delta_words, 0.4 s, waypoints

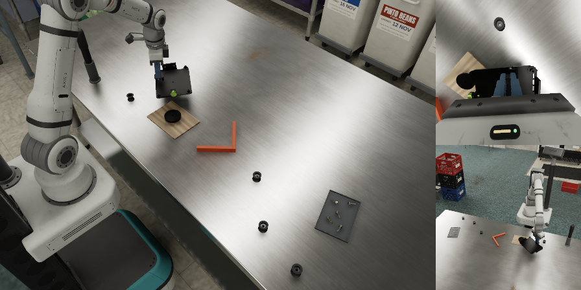R -233 822 1075, -5 100 -3, -14 2 99, 9. Base. Camera 923, -1 75 66, 100 1 0

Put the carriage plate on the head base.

R right 34 up 1 near 93 tipnear 1 ccw 26 tipleft 3 close 9 B500500500
